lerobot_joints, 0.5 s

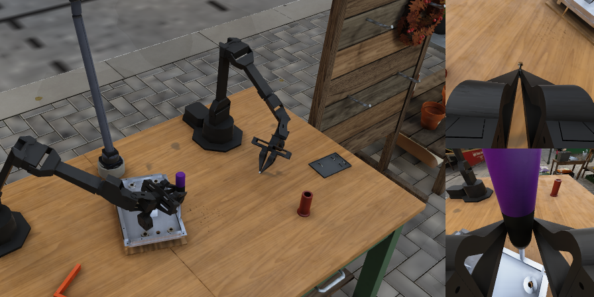R joints 42 28 85 81 48 78, 394 33 938, -7 93 -37, 100 8 1, 31. L joints -10 1 126 55 59 74, 407 387 862, 24 -67 -71, -91 -41 9, 2. Camera 1455 -764 2194, -58 52 -63, 63 77 7
{"right_j1.pos": 42.0, "right_j2.pos": 27.5, "right_j3.pos": 84.8, "right_j4.pos": 80.7, "right_j5.pos": 48.2, "right_j6.pos": 78.0, "right_grip.pos": 47, "left_j1.pos": -10.1, "left_j2.pos": 0.9, "left_j3.pos": 126.3, "left_j4.pos": 54.9, "left_j5.pos": 58.7, "left_j6.pos": 73.8, "left_grip.pos": 3}

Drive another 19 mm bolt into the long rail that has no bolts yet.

{"right_j1.pos": 42.0, "right_j2.pos": 27.6, "right_j3.pos": 84.8, "right_j4.pos": 80.7, "right_j5.pos": 48.2, "right_j6.pos": 77.9, "right_grip.pos": 32, "left_j1.pos": -0.8, "left_j2.pos": 6.8, "left_j3.pos": 125.2, "left_j4.pos": 67.1, "left_j5.pos": 65.7, "left_j6.pos": 59.6, "left_grip.pos": 0}
